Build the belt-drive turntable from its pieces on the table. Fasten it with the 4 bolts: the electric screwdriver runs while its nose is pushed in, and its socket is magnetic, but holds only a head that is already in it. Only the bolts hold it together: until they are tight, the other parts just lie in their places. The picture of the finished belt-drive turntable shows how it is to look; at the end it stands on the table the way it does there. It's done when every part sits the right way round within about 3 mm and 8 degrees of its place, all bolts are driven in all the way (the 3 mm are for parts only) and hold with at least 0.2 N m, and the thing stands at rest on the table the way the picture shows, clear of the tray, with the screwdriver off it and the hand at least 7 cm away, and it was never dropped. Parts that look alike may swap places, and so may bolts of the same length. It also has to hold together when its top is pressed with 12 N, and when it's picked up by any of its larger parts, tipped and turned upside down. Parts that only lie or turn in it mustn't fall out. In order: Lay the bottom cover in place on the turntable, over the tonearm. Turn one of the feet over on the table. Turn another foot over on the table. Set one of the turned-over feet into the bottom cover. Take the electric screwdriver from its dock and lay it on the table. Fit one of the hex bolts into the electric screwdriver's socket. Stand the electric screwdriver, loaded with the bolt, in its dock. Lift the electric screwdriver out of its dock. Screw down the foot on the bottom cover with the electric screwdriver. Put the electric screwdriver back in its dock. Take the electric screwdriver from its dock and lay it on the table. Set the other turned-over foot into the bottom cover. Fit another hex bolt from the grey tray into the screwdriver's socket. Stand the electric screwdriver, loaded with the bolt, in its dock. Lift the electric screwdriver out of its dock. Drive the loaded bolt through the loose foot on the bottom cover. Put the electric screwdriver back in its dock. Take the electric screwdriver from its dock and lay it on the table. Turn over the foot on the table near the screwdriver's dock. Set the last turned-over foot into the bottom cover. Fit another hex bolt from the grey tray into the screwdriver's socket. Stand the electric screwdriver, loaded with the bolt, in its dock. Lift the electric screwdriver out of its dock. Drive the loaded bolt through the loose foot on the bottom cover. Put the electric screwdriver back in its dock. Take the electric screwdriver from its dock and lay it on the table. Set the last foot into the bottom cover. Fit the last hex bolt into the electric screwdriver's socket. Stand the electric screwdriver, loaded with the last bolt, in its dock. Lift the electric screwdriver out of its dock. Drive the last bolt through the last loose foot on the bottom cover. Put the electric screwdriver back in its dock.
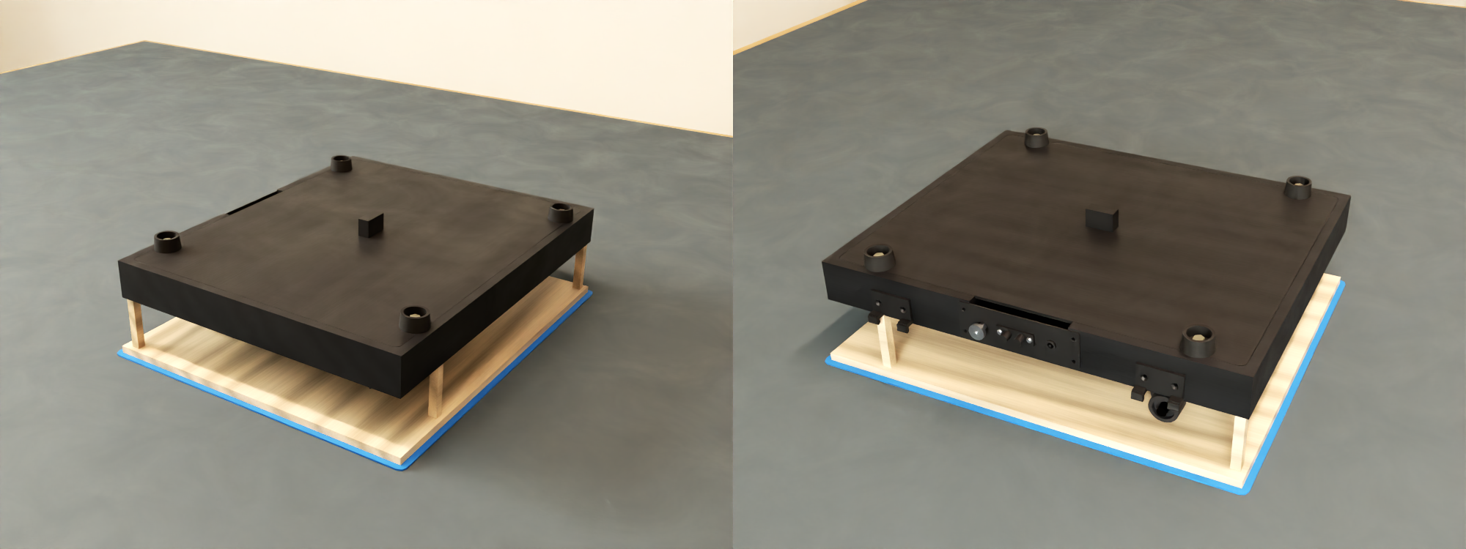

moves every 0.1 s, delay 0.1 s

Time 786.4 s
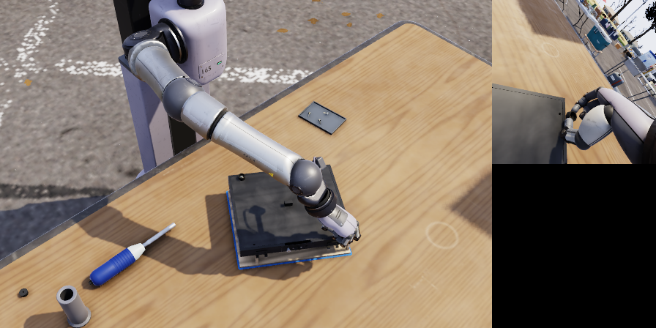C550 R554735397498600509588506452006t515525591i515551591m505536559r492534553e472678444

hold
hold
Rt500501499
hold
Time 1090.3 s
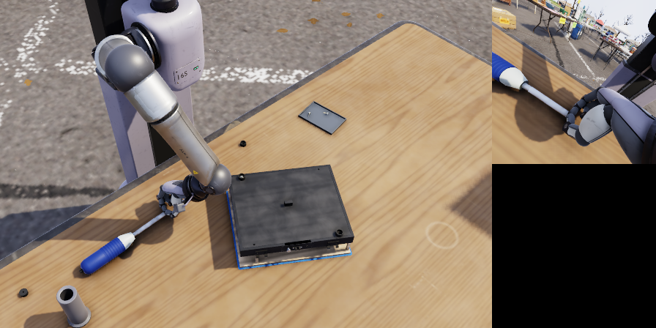C550 R457752424473593474432501574000t515533591i516544592m505537556r492535550e449653437

hold
hold
hold
hold
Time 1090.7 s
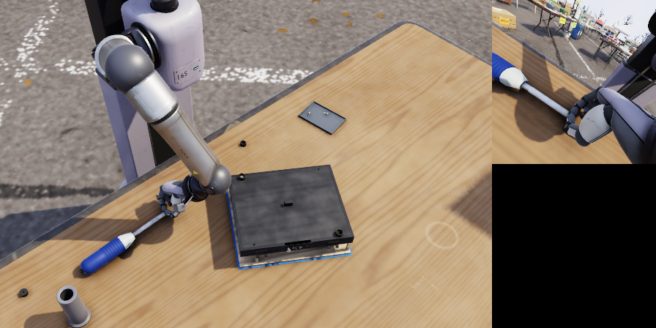C550 R457752424473593474432501574000t515533590i516543591m505537556r492535550e449653437

hold
hold
hold
hold
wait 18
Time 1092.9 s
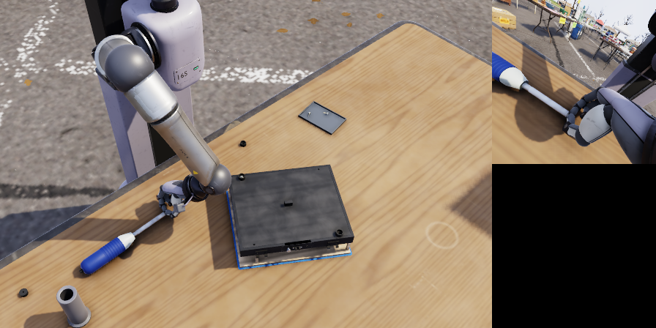C550 R457752424473593474432501574000t515533590i516543591m505537556r492535550e449653437

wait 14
R499499501
Rt499503498
R499499502
R499499502
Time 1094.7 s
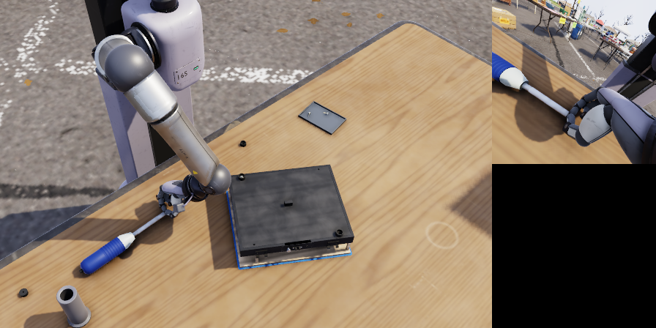C550 R457752424473593474432501574000t515533590i516543591m505537556r492535550e449653437

R499499502
R499499502
R498499502
hold
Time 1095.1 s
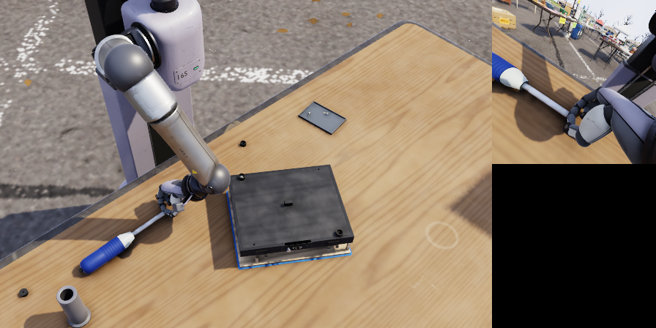C550 R456752424473593474432501574000t514533590i516544591m505537556r492535550e448652437

Rt501504499
R499499501
R499499502
hold
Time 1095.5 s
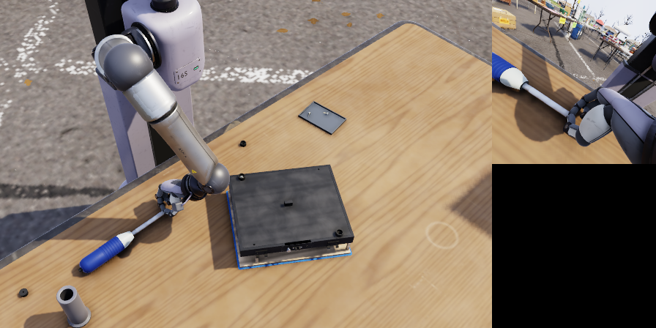C550 R456751425473593474432501574000t514533590i516544592m505537556r492535550e448652437

R499499502
R499499502
hold
hold
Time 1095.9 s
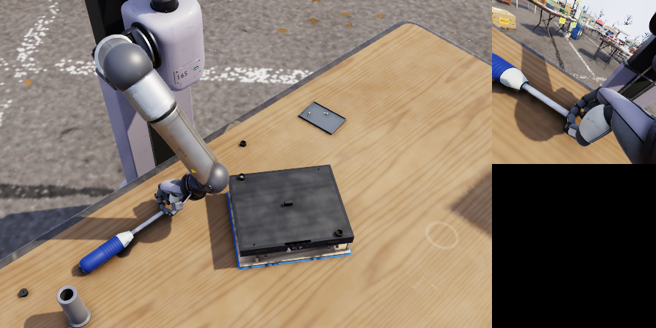C550 R456751425473593474433501574000t514533590i516544592m505537556r492535550e448652437

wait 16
Rt501503498
hold
hold
hold
hold
hold
hold
hold
hold
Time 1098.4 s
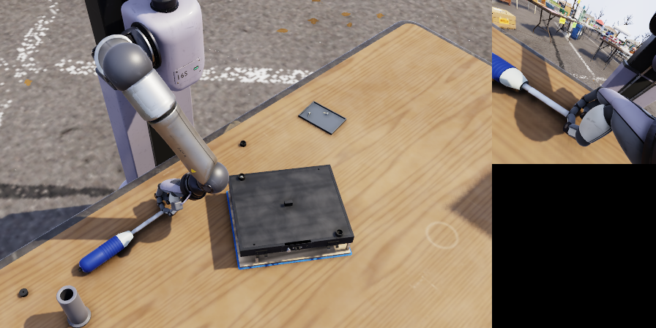C550 R456751425473593474433501574000t515533590i516544592m505537556r492535550e448652437

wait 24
R499499501
R499499502
hold
R499499502
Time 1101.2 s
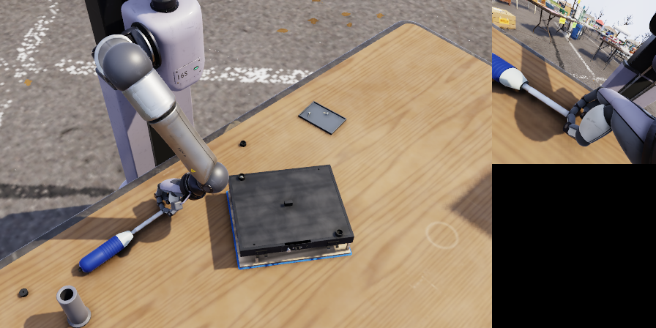C550 R455751425473593474432501574000t515533590i516544592m505537556r492535550e448652438

R499499502
R499499502
R499499502
R499499502
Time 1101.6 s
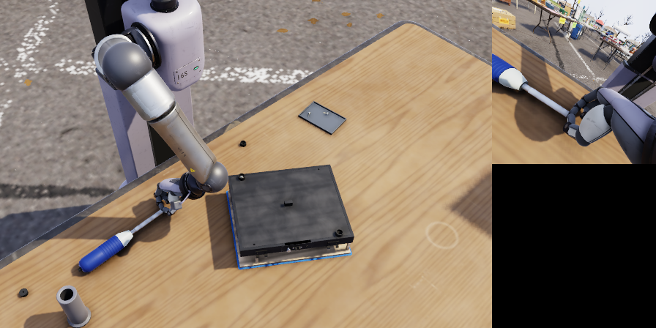C550 R455751426473593474432501574000t515533590i516544592m505537556r492535550e448652438

R499499502
R499499502
R499499502
hold
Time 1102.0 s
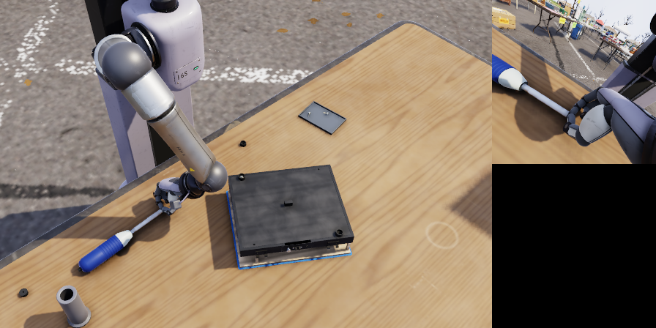C550 R455751426473593474433501574000t515533590i516544592m505537556r492535550e448652438

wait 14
Rt501502499
hold
Rt501503499
R500499501
hold
hold
hold
hold
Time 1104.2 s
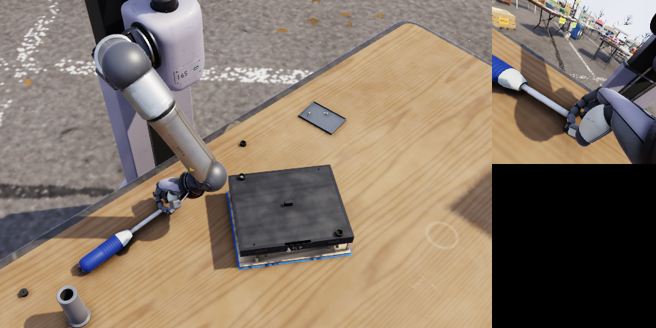C550 R454751426473593474432501574000t515533590i516544592m505537556r492535550e448651438

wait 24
Rt501502499
hold
hold
hold
hold
hold
hold
hold
hold
hold
hold
hold
R501499502
R502499503
R503499504
R504499505
R505499506t500503499
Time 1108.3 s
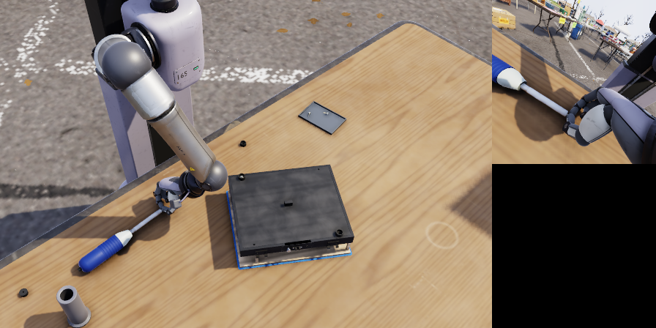C550 R455751427473593474432501574000t515533591i516544592m505537556r492535550e448651438

R506499506
R506499506
R505499505
R504499503t500503498
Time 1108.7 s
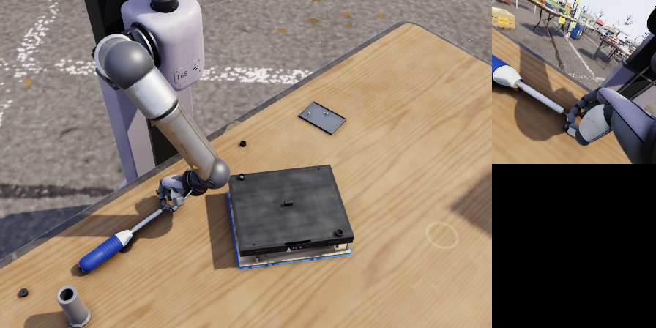C550 R457751428473593474433501574000t515534590i516543591m505536556r492535550e449651438

Rm500501499
hold
hold
hold
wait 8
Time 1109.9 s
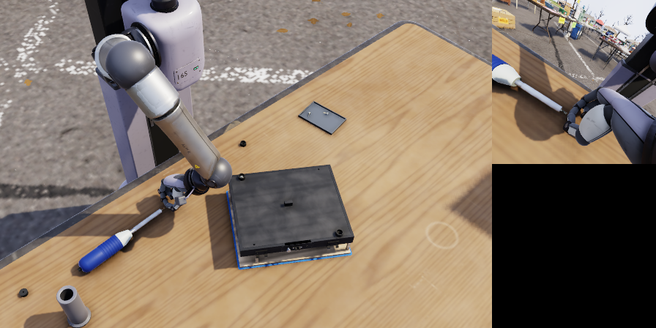C550 R457751428473593474433501574000t515534590i516543591m505537555r492535550e449651438

hold
hold
hold
hold
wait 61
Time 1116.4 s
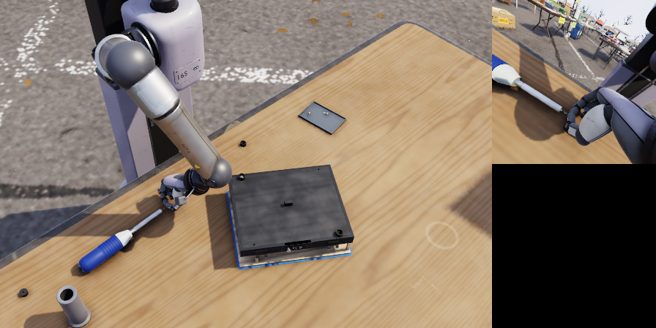C550 R457751428473593474433501574000t515534590i516543591m505537555r492535550e449651438

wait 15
R500497502t499502499m500500501
R501492502t499495501i499505500m500500502r500499502
R501483503t499488501i498514501m500499506r500499504
R502470502t500486501i498517501r500500505
R502457502t499488501m500501503r500500504
